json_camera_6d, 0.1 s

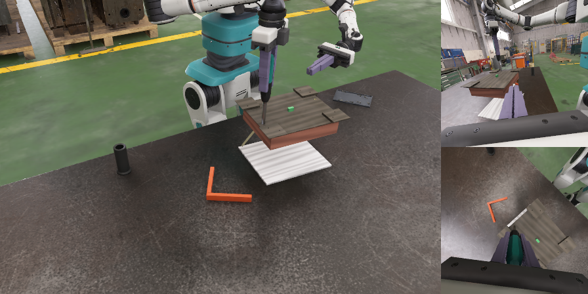R 125 -171 1057, 0 81 59, 48 -51 71, 27. L 319 -268 1358, -73 51 -45, -67 -44 60, 2. Base. Camera 802, 0 -81 -59
{"right": {"position": [0.125, -0.171, 1.057], "rotation": [-0.879, -0.281, 0.386, 0.477, -0.513, 0.713], "gripper": 0.027}, "left": {"position": [0.319, -0.268, 1.358], "rotation": [-0.103, -0.743, -0.661, -0.671, -0.438, 0.597], "gripper": 0.002}, "base": [0.000, 0.000, 0.000]}

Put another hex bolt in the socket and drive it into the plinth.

{"right": {"position": [0.125, -0.167, 1.060], "rotation": [-0.878, -0.281, 0.386, 0.478, -0.523, 0.705], "gripper": 0.000}, "left": {"position": [0.319, -0.267, 1.358], "rotation": [-0.103, -0.743, -0.661, -0.671, -0.439, 0.597], "gripper": 0.000}, "base": [0.000, 0.000, 0.000]}
